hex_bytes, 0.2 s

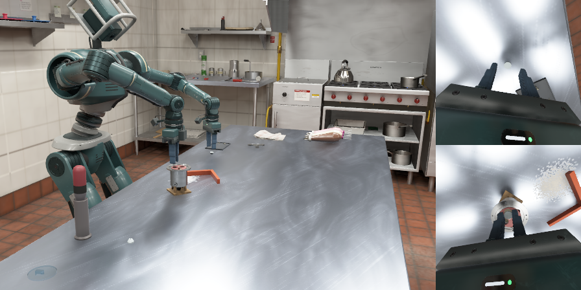R -156 430 1537, 0 100 0, 28 0 96, 17. L -25 507 2083, 0 100 -1, -45 0 89, 47. Base. Camera 553, 0 24 97, 100 -1 0

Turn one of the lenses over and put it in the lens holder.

803801807800800800E3280080C8638008008008EE800800800
